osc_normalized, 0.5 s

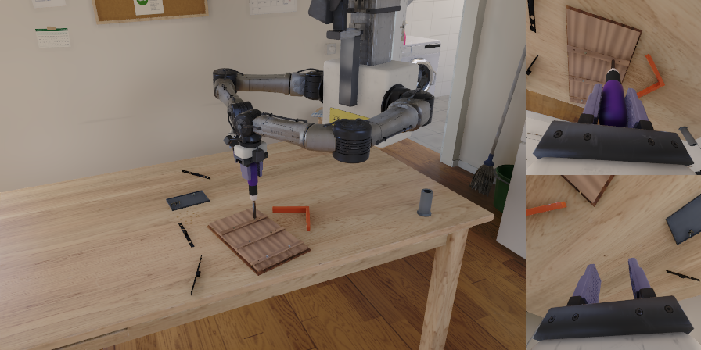R 448 -180 174, 0 0 -100, 76 -65 0, 46. L 532 -12 197, 1 -1 -100, -100 -2 -1, 34. Base. Camera 1201 984 763, -52 -73 -43, -80 60 -4

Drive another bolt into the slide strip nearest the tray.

[0.000, 0.000, 0.000, 0.000, 0.000, 0.000, 0.03, -0.001, -0.001, -0.031, 0.000, 0.000, 0.000, 0.97, 0.000, 0.000, 0.000]
